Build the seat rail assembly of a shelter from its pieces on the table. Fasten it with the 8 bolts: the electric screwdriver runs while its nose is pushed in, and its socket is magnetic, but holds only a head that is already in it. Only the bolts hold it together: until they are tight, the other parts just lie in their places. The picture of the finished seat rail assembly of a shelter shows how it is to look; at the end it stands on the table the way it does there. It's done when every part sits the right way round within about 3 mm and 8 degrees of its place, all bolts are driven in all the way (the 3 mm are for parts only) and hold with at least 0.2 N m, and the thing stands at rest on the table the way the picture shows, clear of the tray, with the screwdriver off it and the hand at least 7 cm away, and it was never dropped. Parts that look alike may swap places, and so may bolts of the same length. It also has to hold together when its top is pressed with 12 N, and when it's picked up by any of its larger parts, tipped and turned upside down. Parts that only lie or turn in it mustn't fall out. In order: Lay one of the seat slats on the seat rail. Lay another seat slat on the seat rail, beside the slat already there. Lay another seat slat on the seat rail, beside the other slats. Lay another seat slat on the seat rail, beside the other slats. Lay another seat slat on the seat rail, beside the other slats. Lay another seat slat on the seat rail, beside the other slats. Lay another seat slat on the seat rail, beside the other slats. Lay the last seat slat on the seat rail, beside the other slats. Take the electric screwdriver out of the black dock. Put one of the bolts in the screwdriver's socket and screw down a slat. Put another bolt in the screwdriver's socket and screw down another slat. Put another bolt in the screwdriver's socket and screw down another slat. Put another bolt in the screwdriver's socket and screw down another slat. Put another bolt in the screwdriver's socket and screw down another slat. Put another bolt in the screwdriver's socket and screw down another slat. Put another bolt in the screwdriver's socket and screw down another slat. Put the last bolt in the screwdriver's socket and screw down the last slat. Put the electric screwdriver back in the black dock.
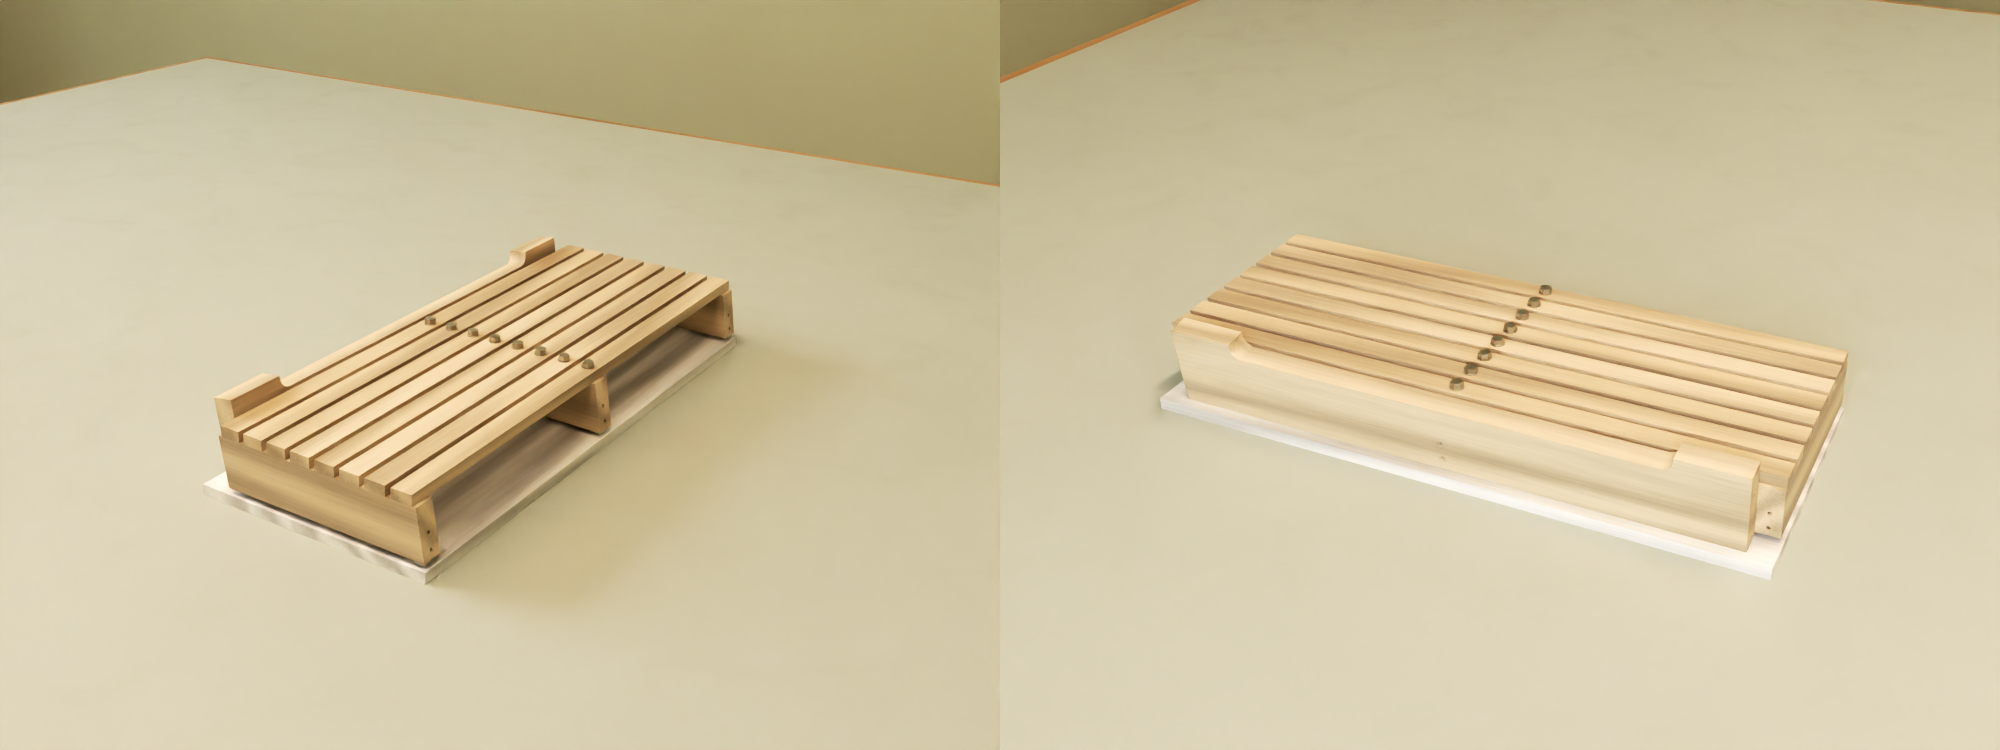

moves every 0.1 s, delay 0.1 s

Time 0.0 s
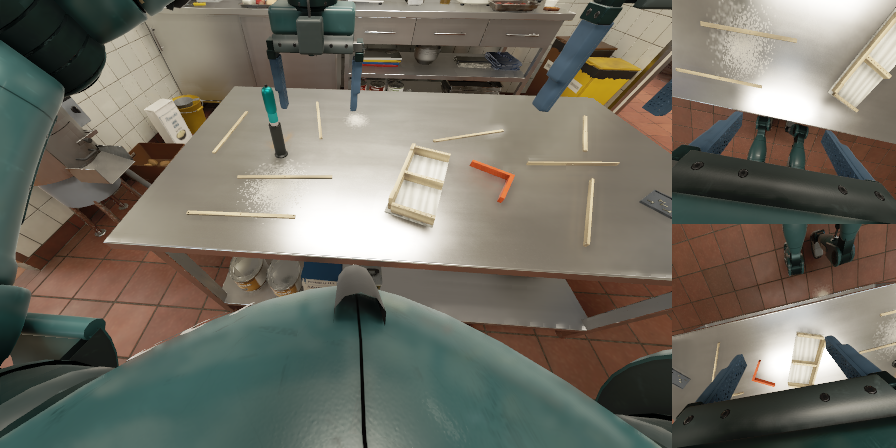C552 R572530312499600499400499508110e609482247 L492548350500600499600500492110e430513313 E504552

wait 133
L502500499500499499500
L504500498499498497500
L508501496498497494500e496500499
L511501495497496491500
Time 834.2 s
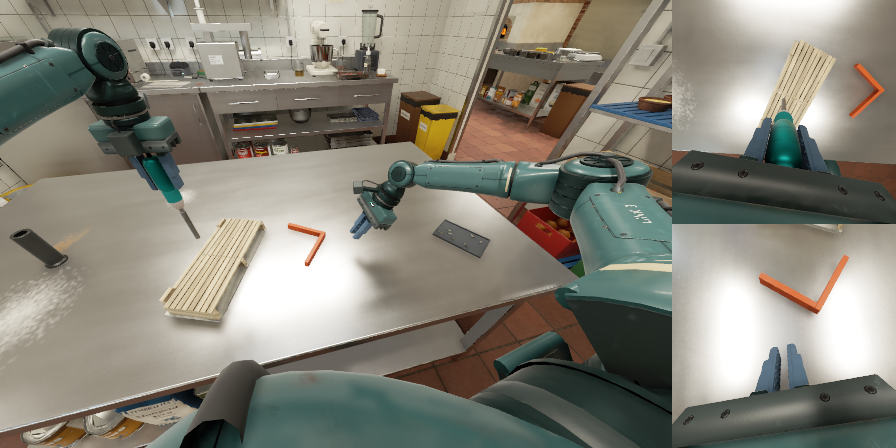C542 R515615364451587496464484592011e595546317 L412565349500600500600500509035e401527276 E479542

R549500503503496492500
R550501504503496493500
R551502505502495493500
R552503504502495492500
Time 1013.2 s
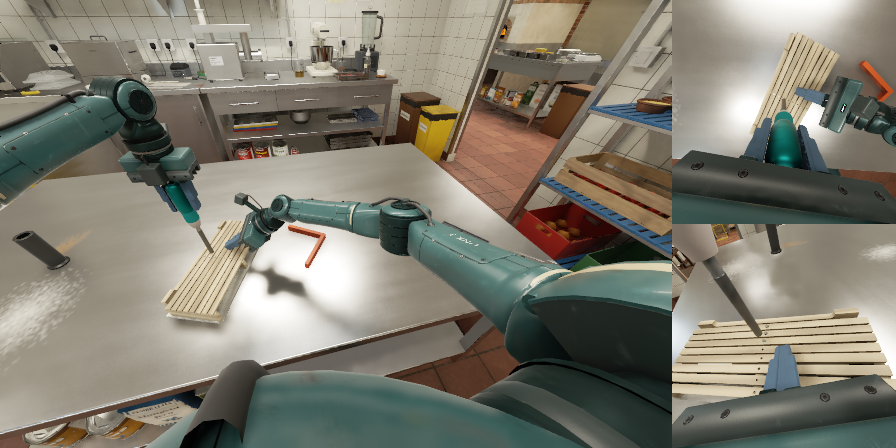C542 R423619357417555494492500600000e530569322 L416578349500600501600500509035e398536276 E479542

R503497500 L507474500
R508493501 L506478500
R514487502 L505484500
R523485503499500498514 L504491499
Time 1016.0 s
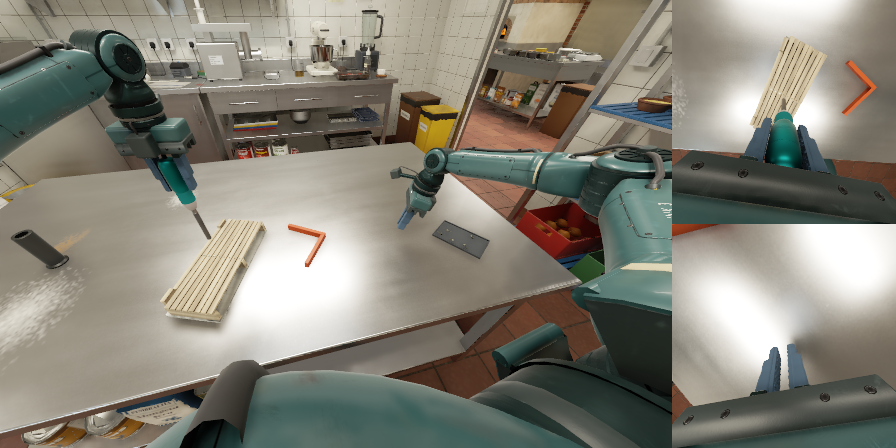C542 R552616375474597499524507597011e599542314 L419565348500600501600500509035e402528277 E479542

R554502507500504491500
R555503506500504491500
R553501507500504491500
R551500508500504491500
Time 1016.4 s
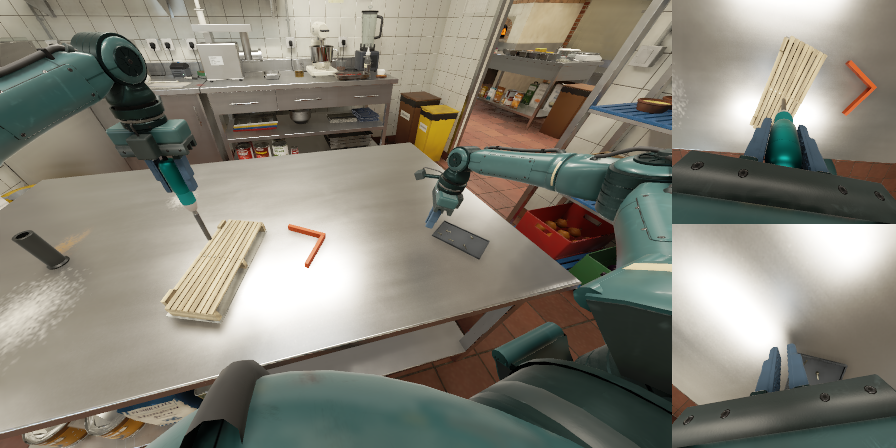C542 R575618378487599500530504595011e603542311 L419566348500600501600500509035e401529277 E479542

R546500507501503492500e501497499
R538501505501503493500 Le501500501
R526501503501502495500e500499500
R515501502500501497500 Le502503501
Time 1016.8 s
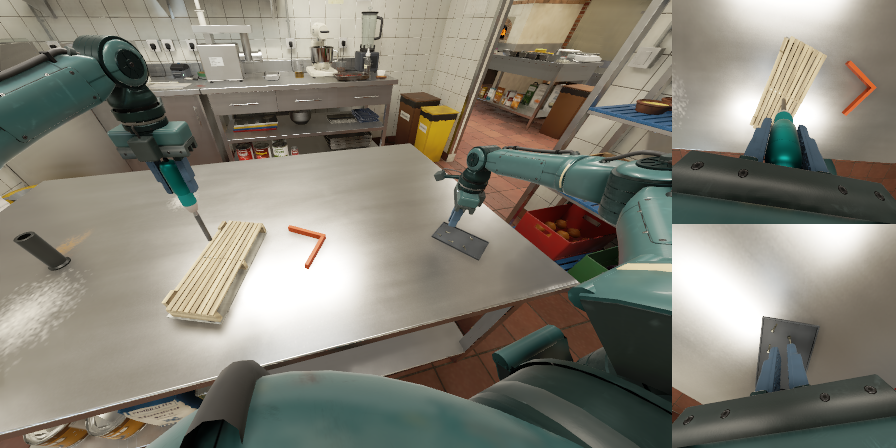C542 R593619381498600501535500594011e604542310 L419566349500600501600500509035e401528277 E479542

Re499496502
hold
R499498501
hold
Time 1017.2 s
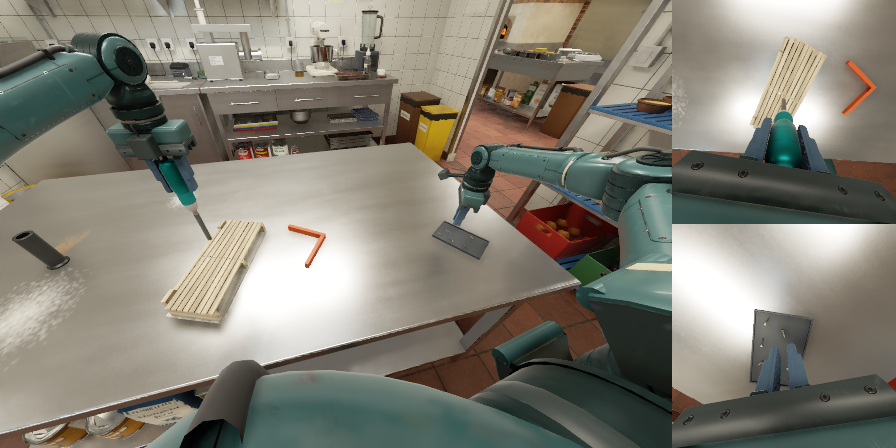C542 R595618381500600501535499594011e604541310 L419566348500600501600500509035e401529277 E479542

hold
hold
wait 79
R500502500
R500505501500499500500
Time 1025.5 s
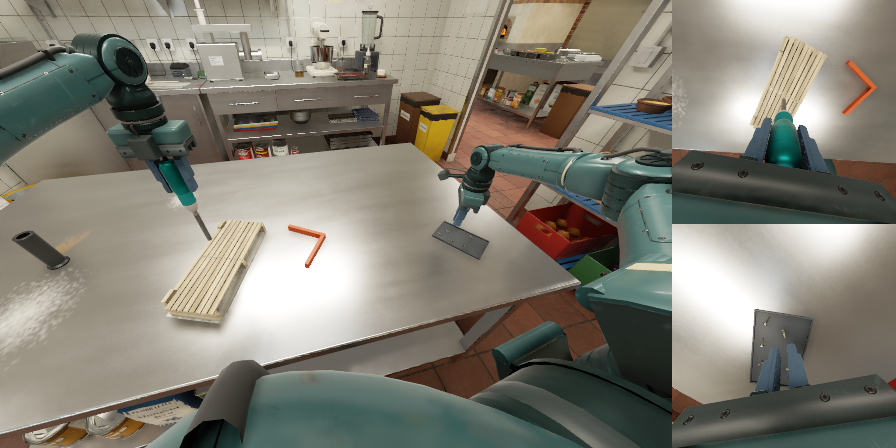C542 R595618381500600501535499594011e604541310 L419566348500600501600500509035e401529277 E479542

R499511502
R498517502500498500500
R498520501500497500500
R499518501
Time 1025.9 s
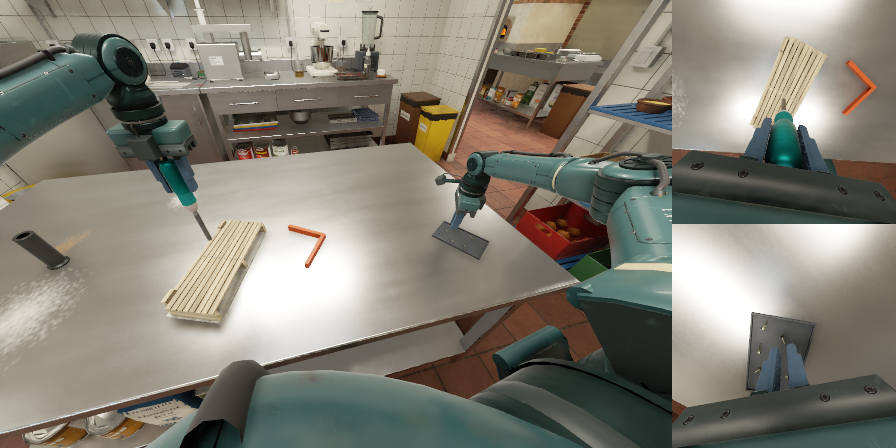C542 R595624382500600501533499594011e602543311 L419566348500600501600500509035e401529277 E479542

R500514501500499500500
R500508500
R500504499
hold
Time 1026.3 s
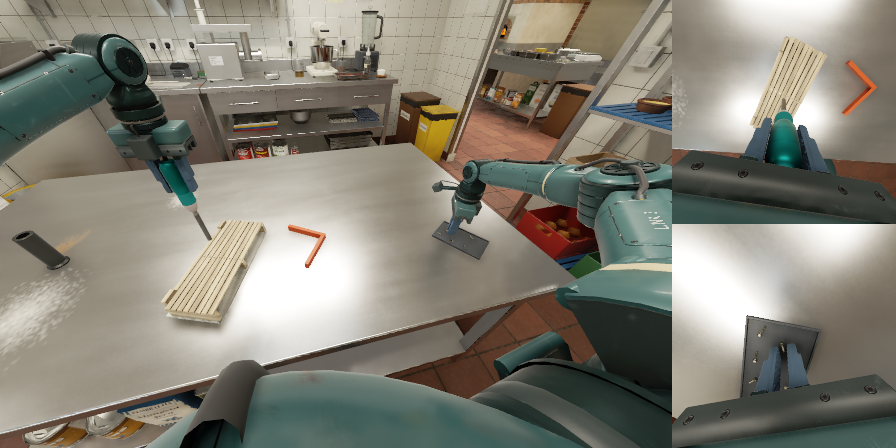C542 R594629382500600500532500595011e600546313 L419566348500600501600500509035e401529277 E479542

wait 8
R500501500
R500502500
R500503500
R500503500
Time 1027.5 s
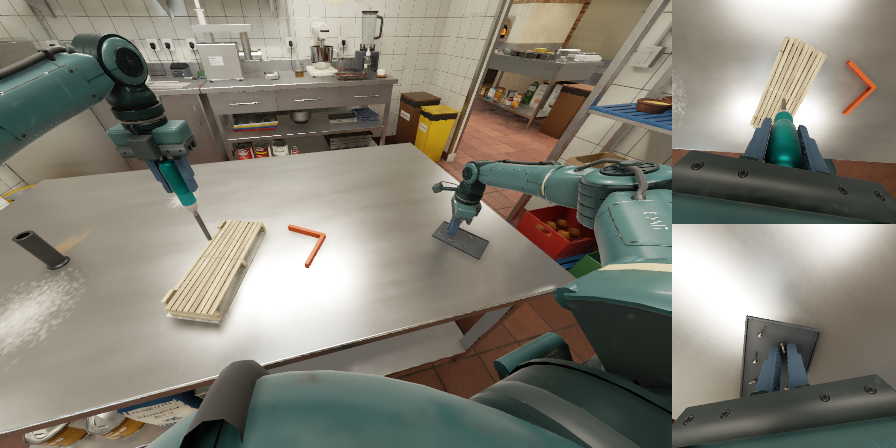C542 R595630382500600501532500595011e600546313 L419566348500600501600500509035e401529277 E479542

R500503501
R500500500
R500500500
hold
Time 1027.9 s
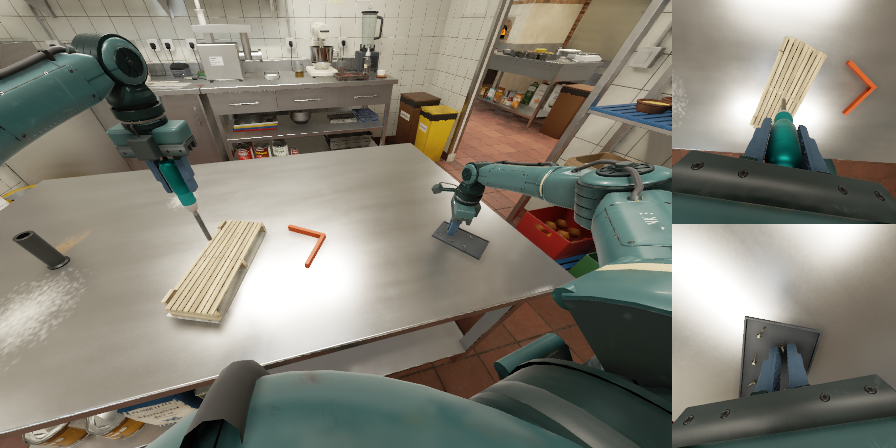C542 R595630382500600501532500595011e600547313 L419566348500600501600500509035e401529277 E479542

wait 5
R500500501500500500489
hold
hold
hold
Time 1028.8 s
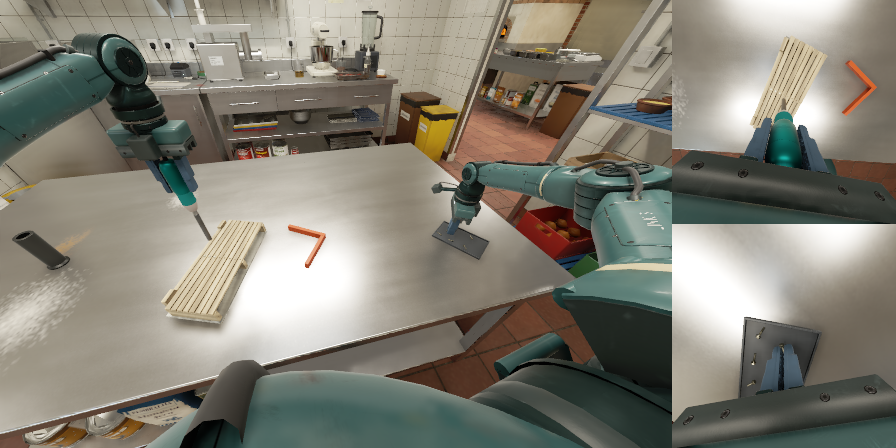C542 R595630382500600501532500595002e599547313 L419566348500600501600500509035e401529277 E479542

hold
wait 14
L501499500
R500496500 L506499500
R500491499 L512499500
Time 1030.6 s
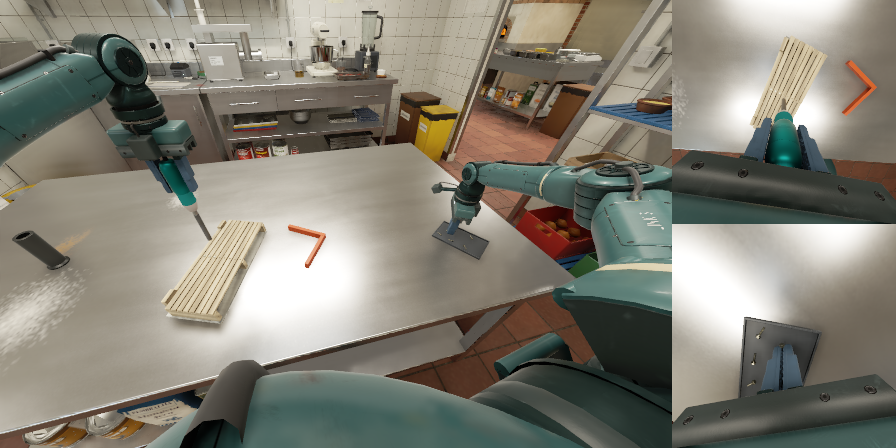C542 R595630382500600501532500595002e599547313 L419566348500600501600500509035e401529277 E479542

R498483498 L523499500
R494477498500499502500 L532498500
R485477496499498505500 L541498501
R474482494499497508500 L545498503
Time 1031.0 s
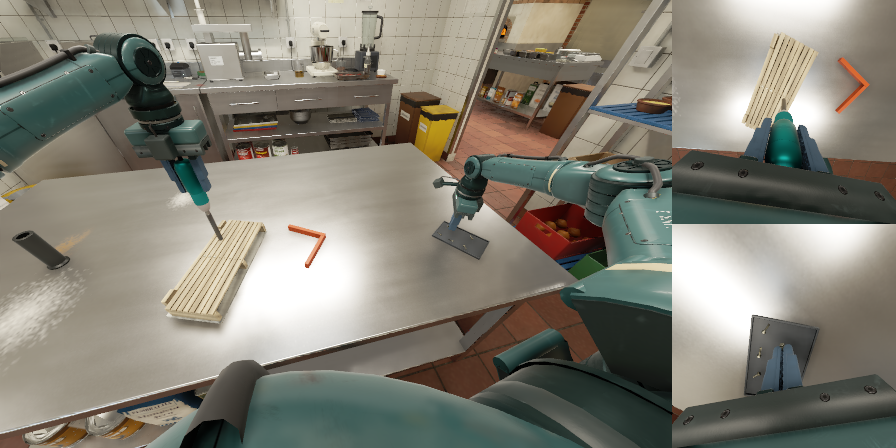C542 R593624382499600501531500595002e602544311 L428566349500600501600500509035e404529279 E479542

R461489491499497511500 L542499503
R452494489499496514500 L535499501
R447497487499496516500e502500498 L525499500
R447498487499496516500 L516499501
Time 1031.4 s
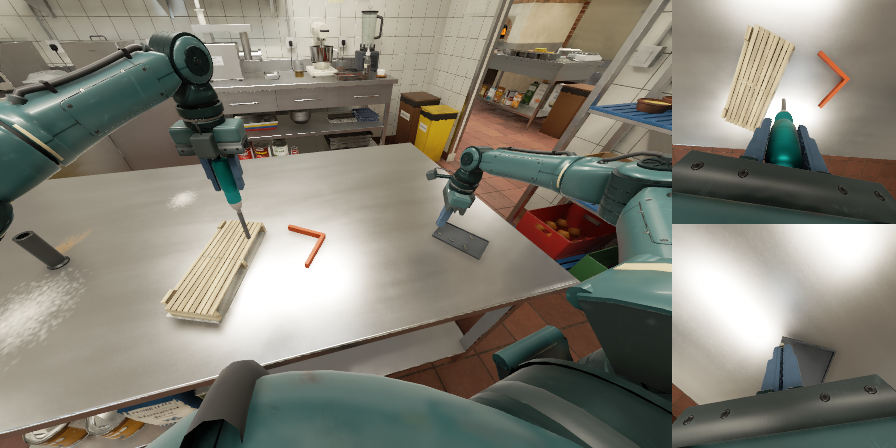C542 R578618378484599499526505596002e604543309 L445566349500600501600500509035e413529283 E479542

R446498488500496517500 L508499501
R447499488500496517500
R448497488501496516500
R448495488501496516500e497504503
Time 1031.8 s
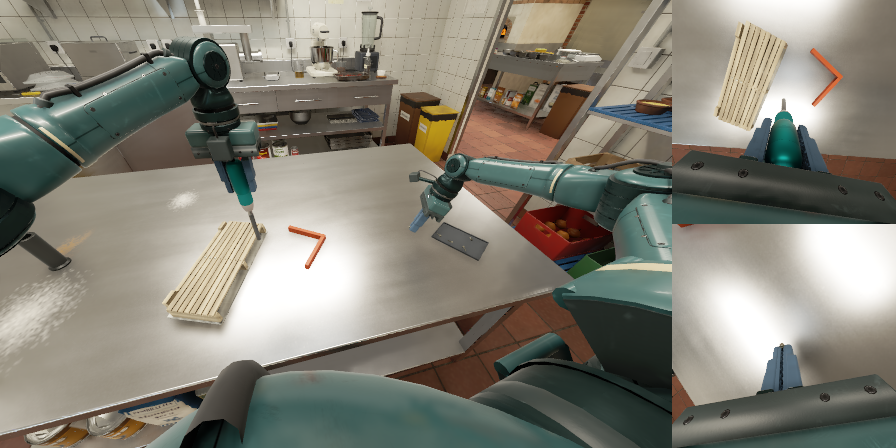C542 R555619373461592497518511598002e604546309 L450567350500600501600500509035e416530284 E479542

R447495489501496517500
R447497489501496517500
R447497487501496516500
R448496486502497516500
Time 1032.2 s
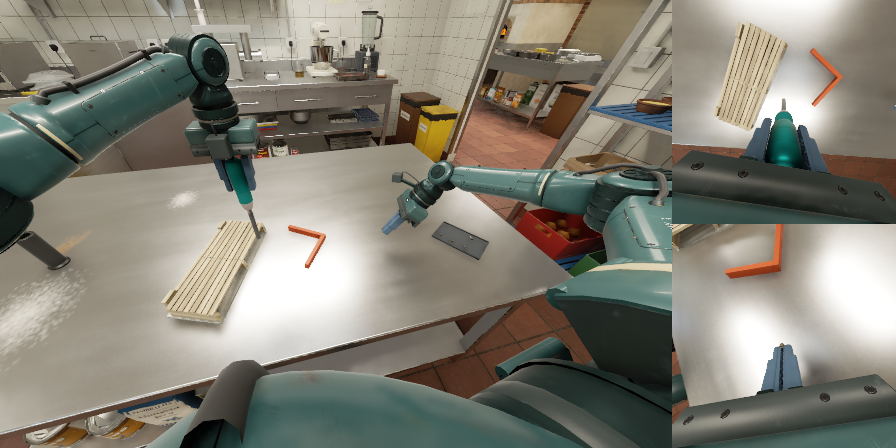C542 R533617369441580495510513599002e602548311 L450566350500600501600500509035e416529284 E479542

R448496486502497517500e491511506
R448496487502497517500
R447496487502497516500
R448496487502497516500
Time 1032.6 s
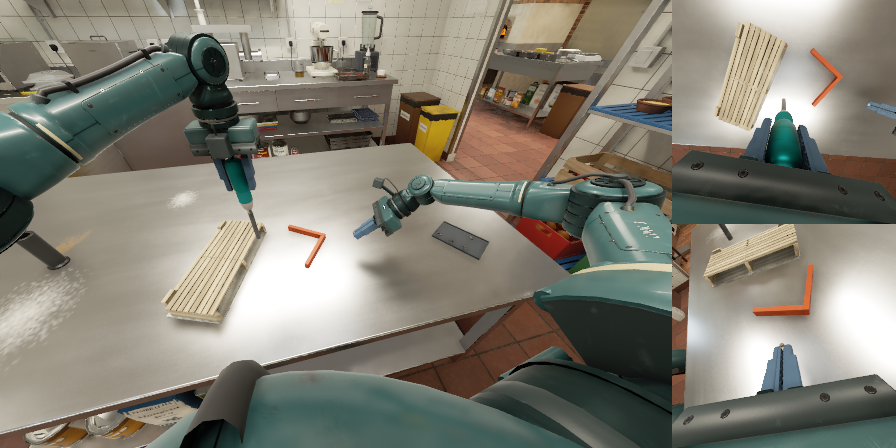C542 R511615363423564494502512599002e598552313 L450566350500600501600500509035e416529284 E479542

R449496487503498516500
R450496487503498516500e483535500
R449495487503498517500 Le500497499
R450495487503498517500e475545494
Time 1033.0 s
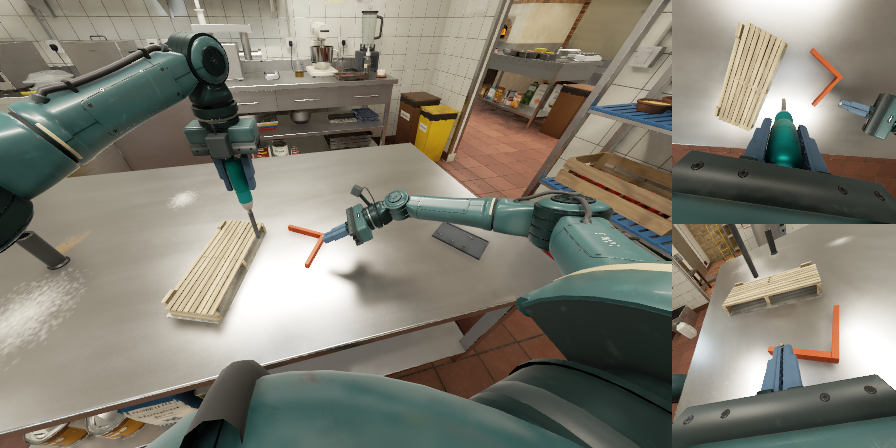C542 R488613357411545493496507600002e591563315 L450566350500600501600500509035e416529284 E479542

R450494488503499516500
R453495488502500514500e470537493
R459493491502500511500e471530493
R466494493501500508500
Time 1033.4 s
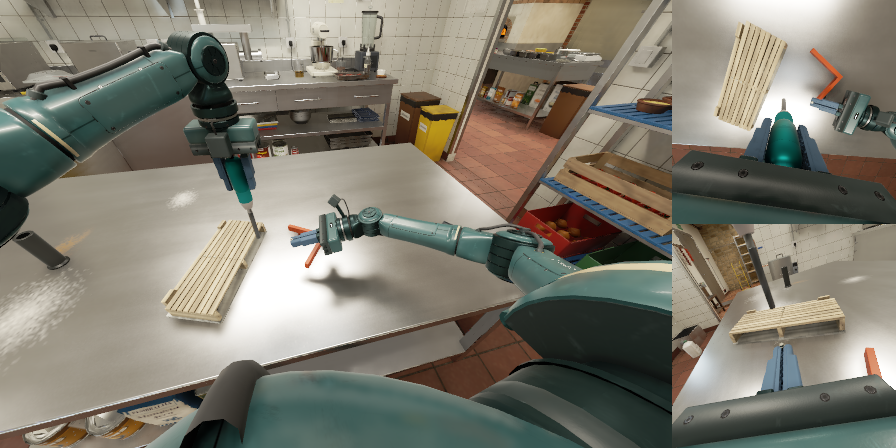C542 R467611352403524492492502600002e579580313 L450566350500600501600500509035e416528284 E479542

R474495496501500505500
R480497498
R487498499
R492499499
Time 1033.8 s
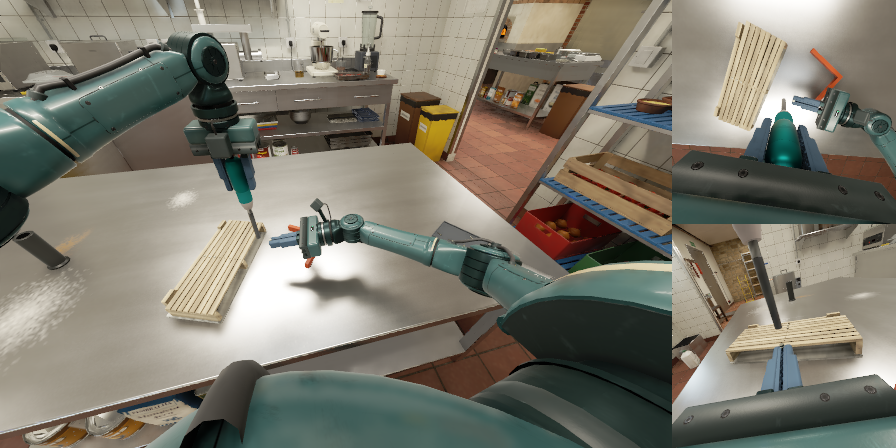C542 R455609350402516492492500600002e570587312 L450566350500600501600500509035e416528284 E479542

R497500499
hold
hold
hold
hold
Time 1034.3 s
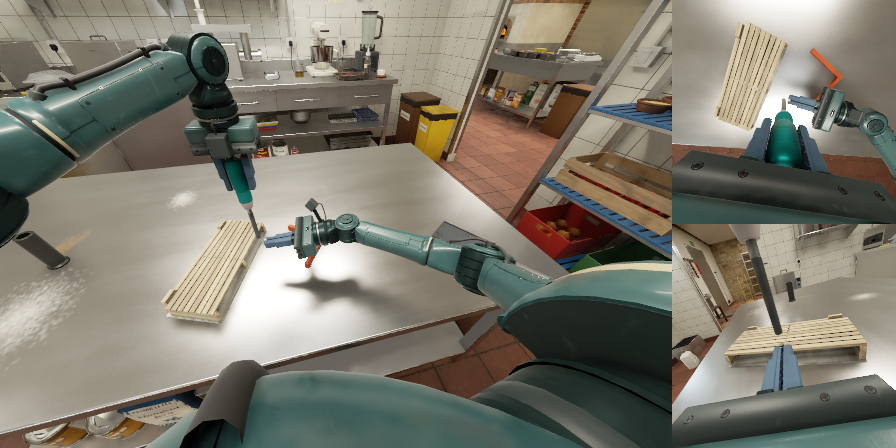C542 R453609350402516492492500600002e568587313 L450566350500600501600500509035e416528284 E479542

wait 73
R499500500
R497499499
R494498499
R493497499
R493496500
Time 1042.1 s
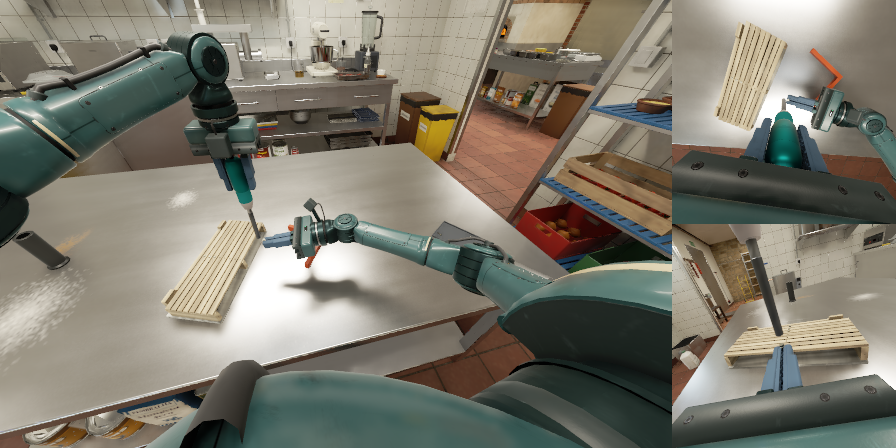C542 R452608350402516492492500600002e567587313 L450566350500600501600500509035e416528284 E479542

R495496500
R497496500
R498497500
R499498500
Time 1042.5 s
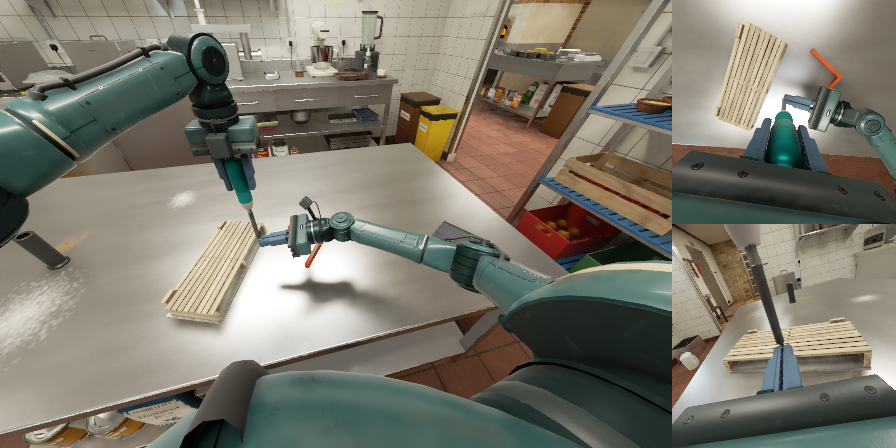C542 R450607350402516492492500600002e566586314 L450566350500600501600500509035e416528284 E479542

R499499499
hold
R500499499
R502499499
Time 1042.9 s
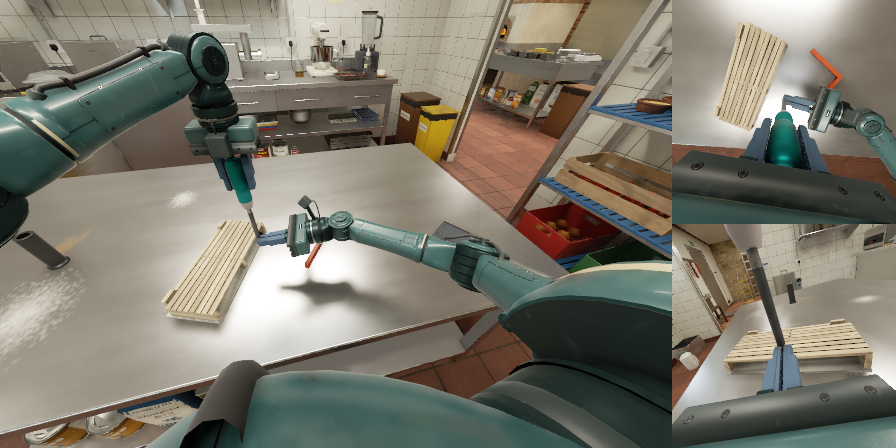C542 R449606350402516492492500600002e566586314 L450566350500600501600500509035e416528284 E479542

hold
R502499500
R501499501
R500499502
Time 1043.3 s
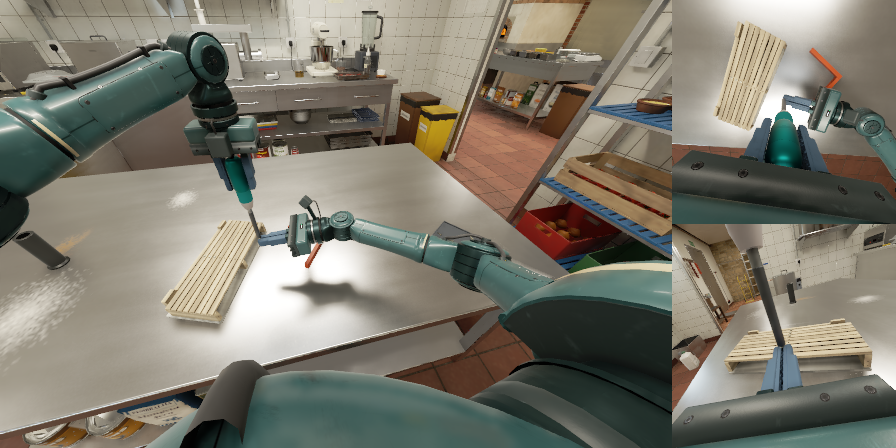C542 R450606349402516492492500600002e566586314 L450566350501600501600499509035e416528284 E479542

hold
R499499501
R499499500 L500500499
R499499500
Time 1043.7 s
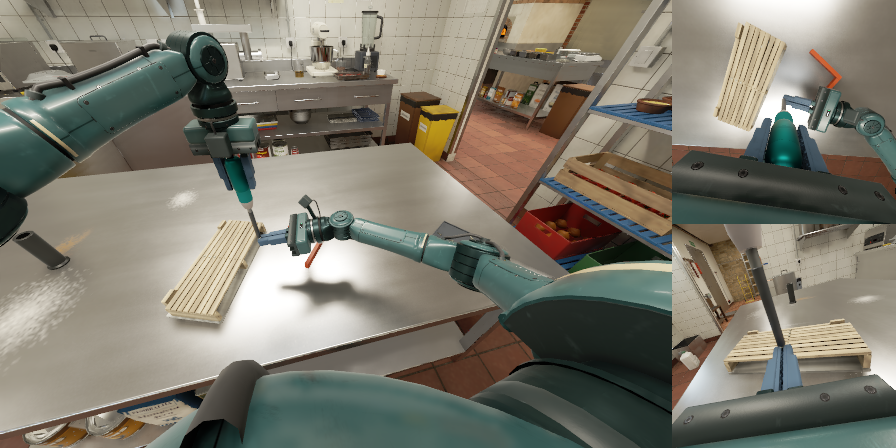C542 R450606350402516492492500600002e566586314 L450566350500600501600499509035e416528284 E479542

R499499499
R499498498 L500500499499501500500
R500498498 L500500500499506500500
R501498498 L501500500500513500500
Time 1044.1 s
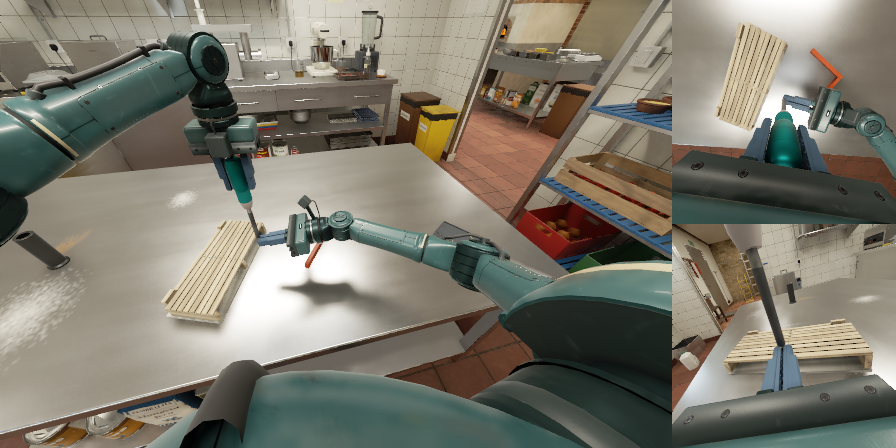C542 R449606349402516492492500600002e566585314 L449566350500600501600500507035e416528284 E479542

R502499500 L501501500500523500500
L500501500500533500500
R500499502 L499501501500537500500
L499501500500533501500
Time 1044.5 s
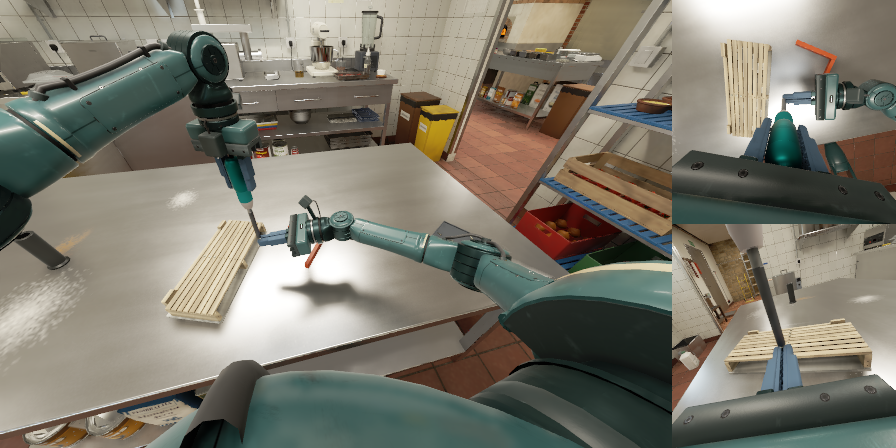C542 R450606349402516492492500600002e566585314 L450566350501600500595499470035e416528284 E479542

R500498501 L500501500500509501500
R499498501 L500501499500482501500e500498500
L500501499500467500500
R499498500 L500501499500463500500
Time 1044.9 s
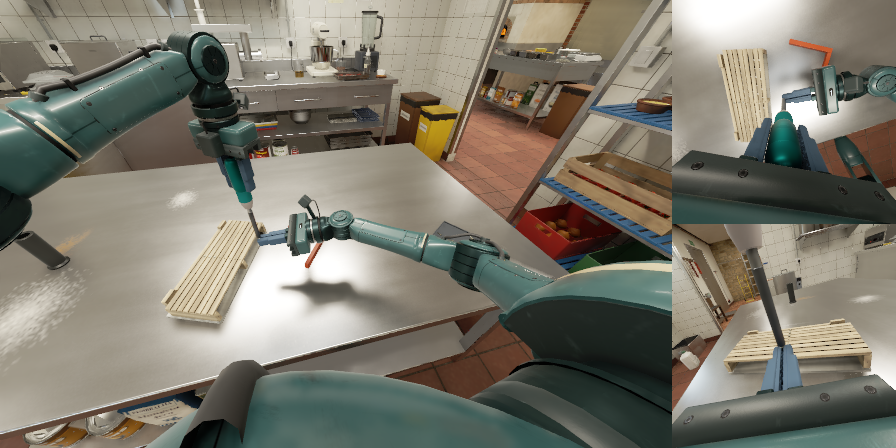C542 R449606350402516492492500600001e566585314 L450566350500600501595501468035e416529284 E479542

L500501499499462499500
R501498499 L500501500499461499500e501499500
L500501500499461499500
R501498499 L500501499500462499500
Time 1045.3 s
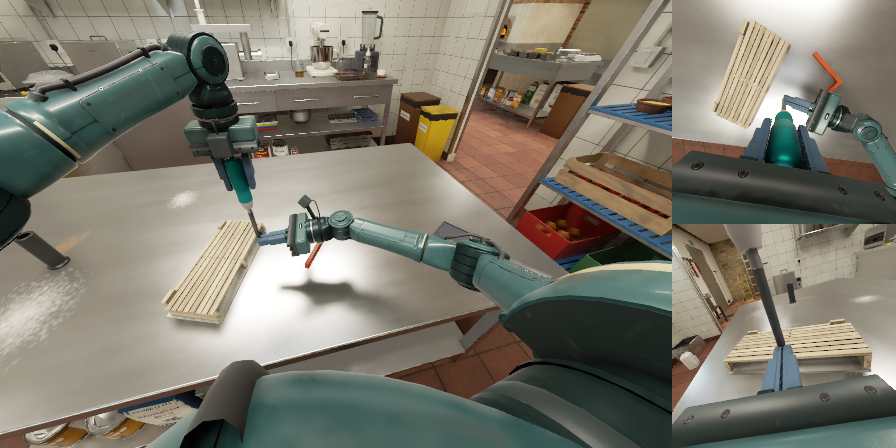C542 R450606350402516492492500600001e566585314 L449566350500600501597499523035e416529284 E479542

L501502499500464500500
R501498500 L500502500500469499500
R501499501 L500501500500491500500
L501501500500515500500e500498499
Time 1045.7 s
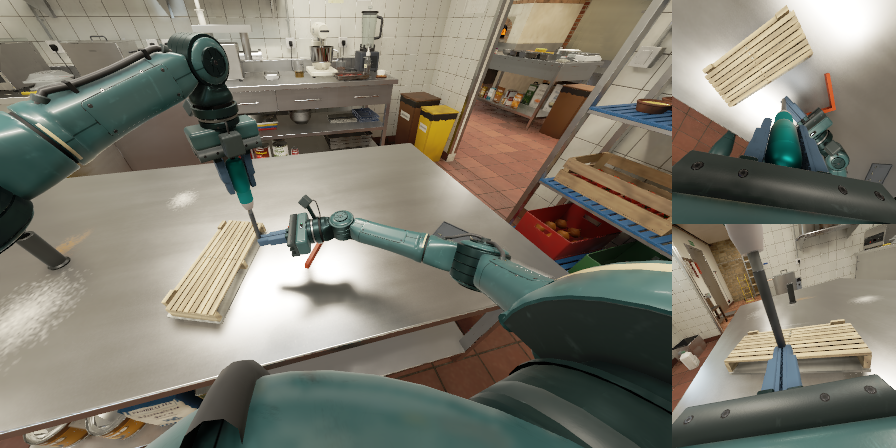C542 R450606350402516492492500600001e566585314 L450566350501600501577499564035e416529284 E479542

L500501500500528501500
R499498500 L500500500499532501500
L500500500499531501500
L500501499500528500500
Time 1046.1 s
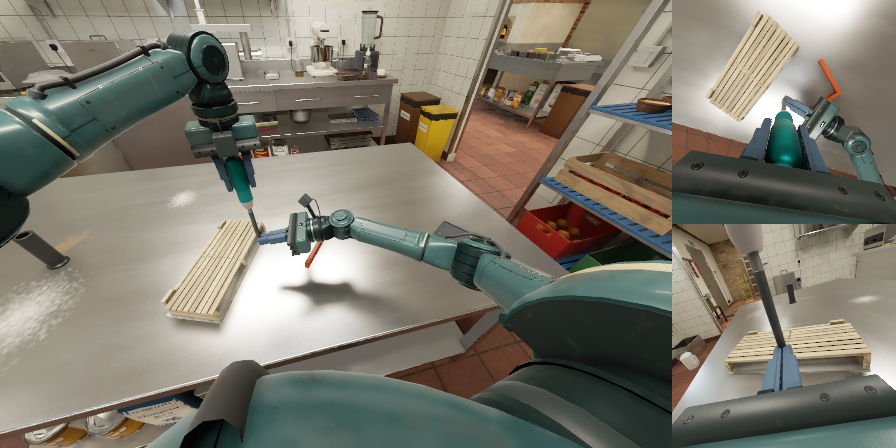C542 R450605350402516492492500600001e566585314 L450565350500600501596500529035e416528284 E479542

R500499499 L500501499500518500500
hold
hold
hold
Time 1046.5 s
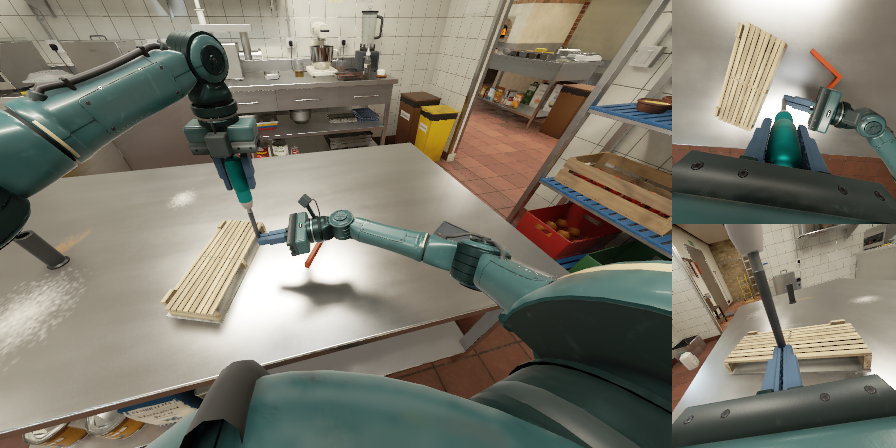C542 R450605350402516492492500600002e566585314 L450565350500600501600500509035e416528284 E479542

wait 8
R500500500
R500501500
R500502500
R500502500
hold
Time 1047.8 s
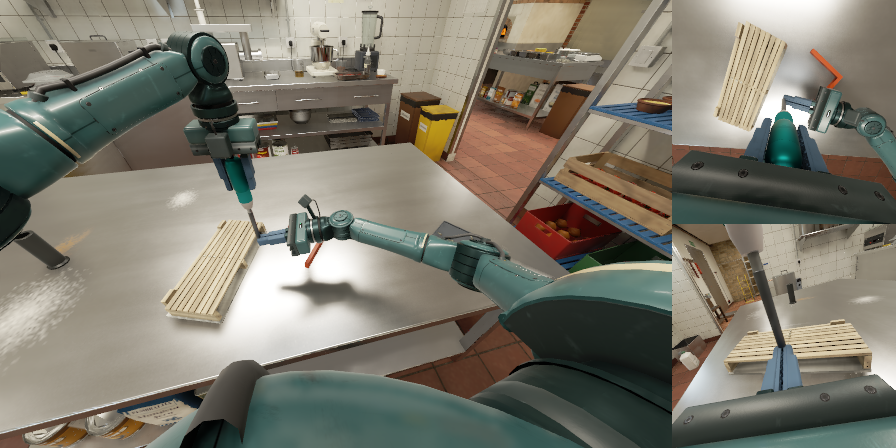C542 R450606350402516492492500600002e566586314 L450566350500600501600500509035e416529284 E479542

hold
hold
hold
hold
hold
hold
hold
hold
R500501500
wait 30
R500502500500500500514
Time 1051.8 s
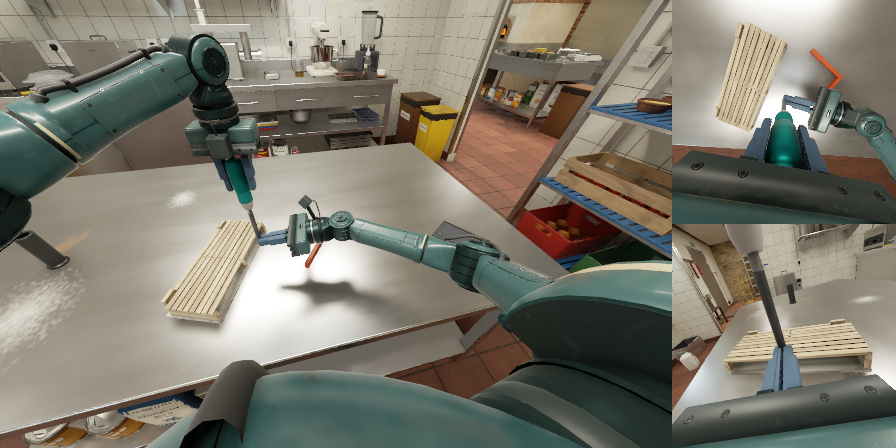C542 R450606350402516492492500600002e566586314 L450566350500600501600500509035e416529284 E479542

R500502500500500500512
hold
R500499500
hold
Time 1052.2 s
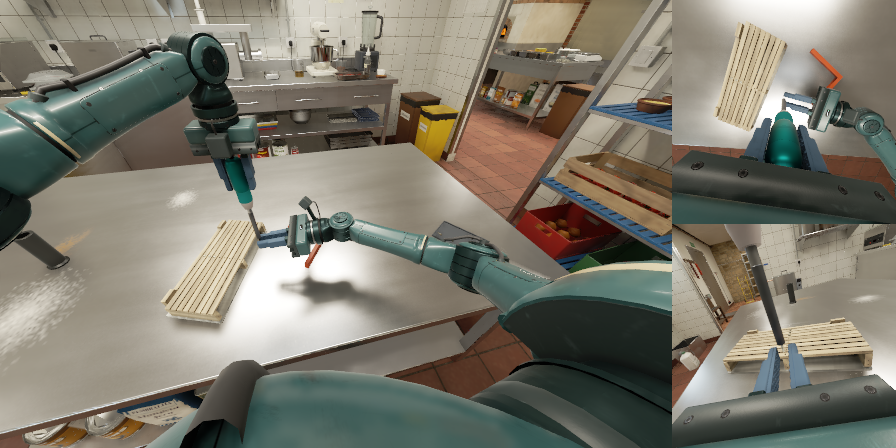C542 R450607350402516492492500600014e566586314 L450566350500600501600500509035e416529284 E479542

hold
hold
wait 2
L498499500
L494499500
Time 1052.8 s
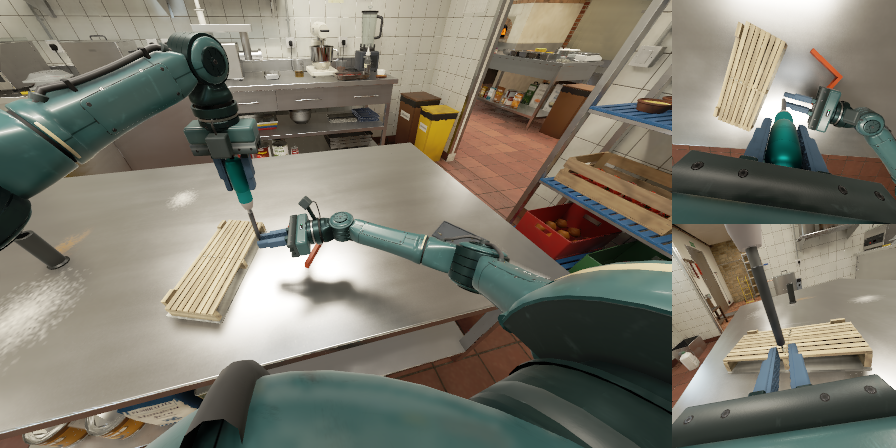C542 R450607350402516492492500600014e566586314 L450566350500600501600500509035e416529284 E479542

R502500500 L486501499
R503500500 L478503498
R500501501500500497500 L468505498
R496502503501500494486 L460506498e478502490
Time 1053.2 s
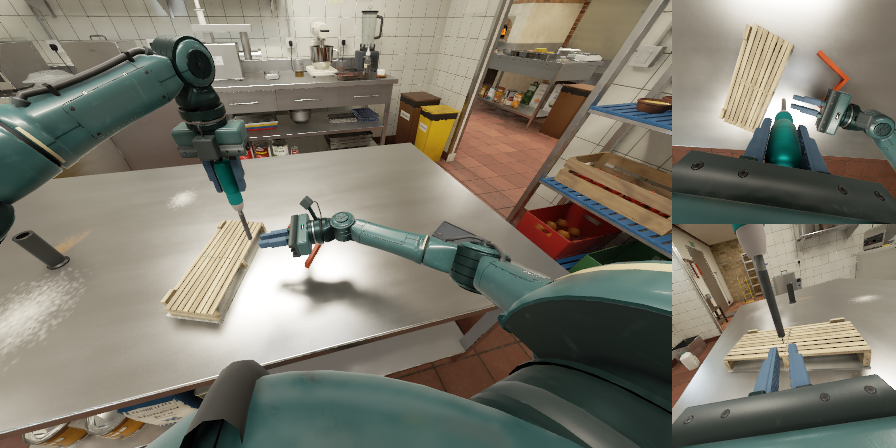C542 R450607350402516492492500600014e566586314 L443567349500600501600500509035e412529283 E479542

R486504506501500489500 L456508498
R475505509501499484500 L458510498
R466506512502499480500 L465513498
R463507513502500478500 L474514498
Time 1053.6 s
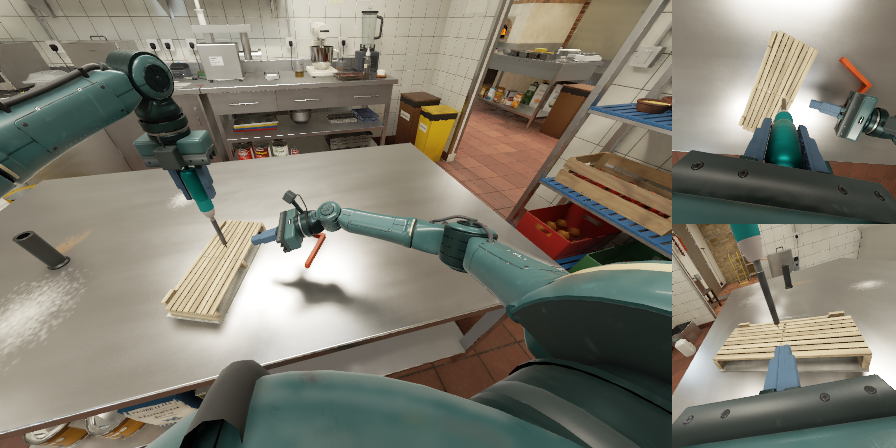C542 R443609353406534492491500600000e560578320 L425572349500600501600500509035e403532279 E479542

R467509510502501482500 L486514499
R474511506502501487500 L495514500
R482514502501500493500 L499511500
R487513501 L500507500
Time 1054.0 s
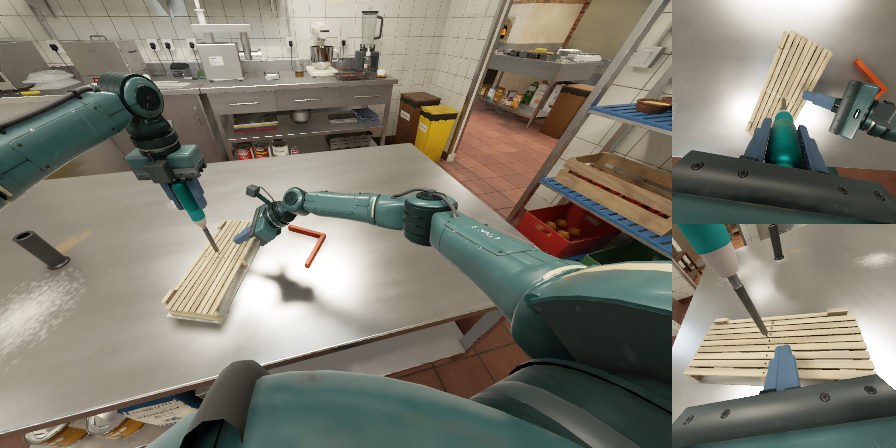C542 R430613356417555493491500600000e541566325 L419578348500600501600500509035e399535276 E479542

R492512499 L500503500
R495508499
R498505500
hold
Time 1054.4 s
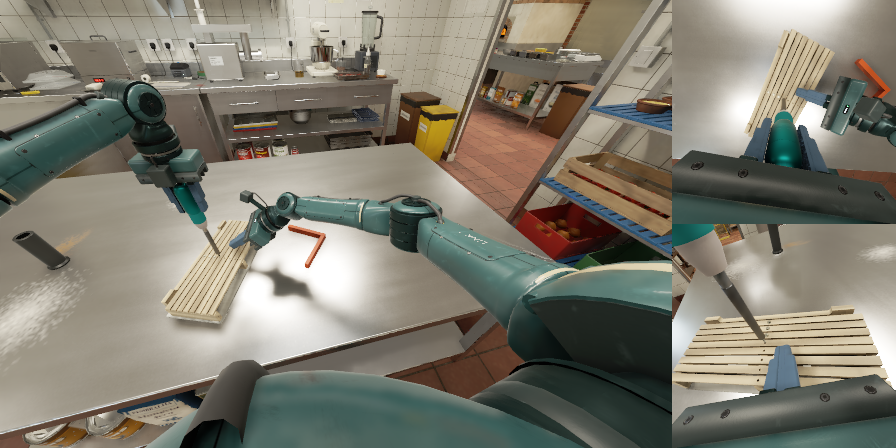C542 R427617356417556493491500600000e535568324 L419580348500600501600500509035e399537276 E479542

hold
hold
hold
hold
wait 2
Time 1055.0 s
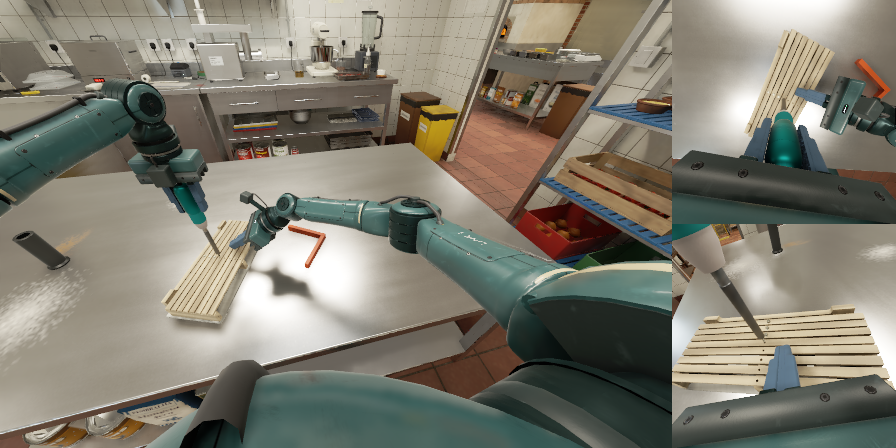C542 R426618356417555493491500600000e534569323 L419580348500600501600500509035e399537276 E479542

hold
hold
hold
hold
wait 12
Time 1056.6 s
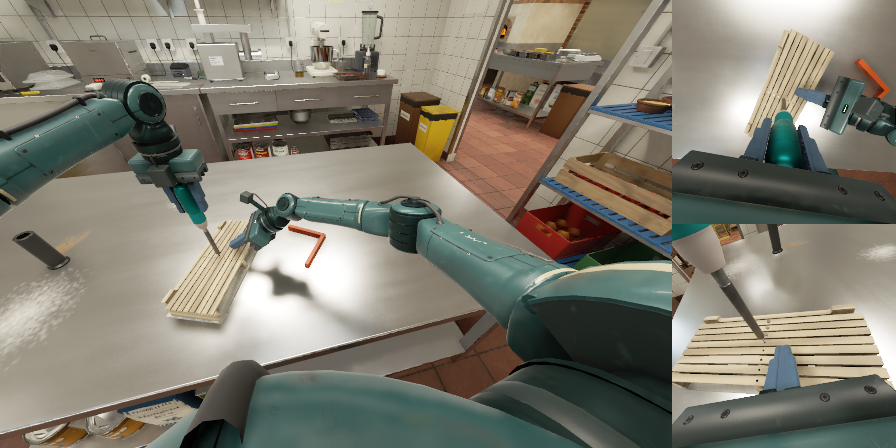C542 R426618356417555493491500600000e534569323 L419579348500600501600500509035e399537276 E479542

hold
hold
hold
hold
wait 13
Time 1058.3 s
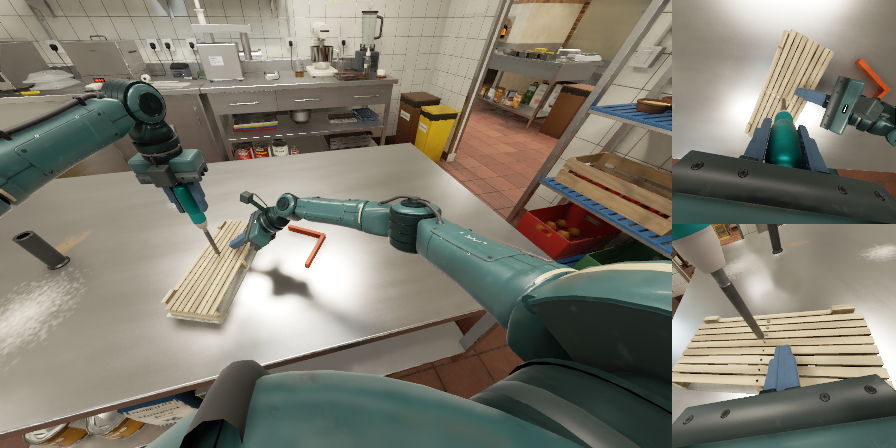C542 R426618356417555493491500600000e534569323 L419579348500600501600500509035e399537276 E479542

hold
hold
hold
hold
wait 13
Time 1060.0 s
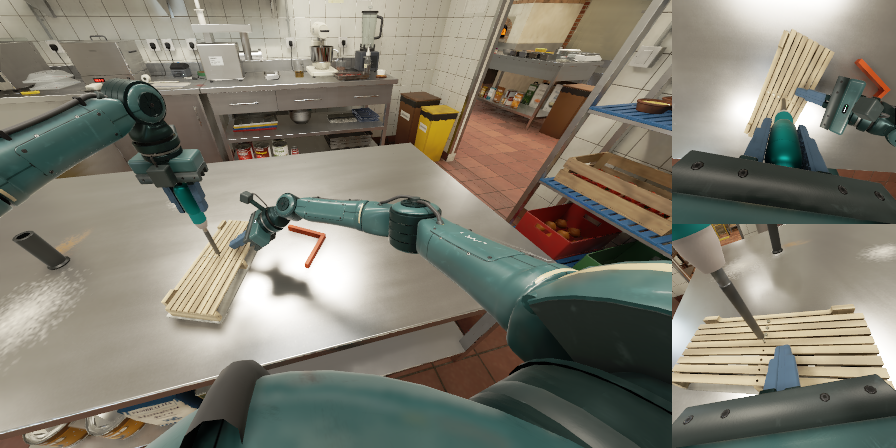C542 R426618356417555493491500600000e534569323 L419579348500600501600500509035e399537276 E479542

hold
hold
hold
hold
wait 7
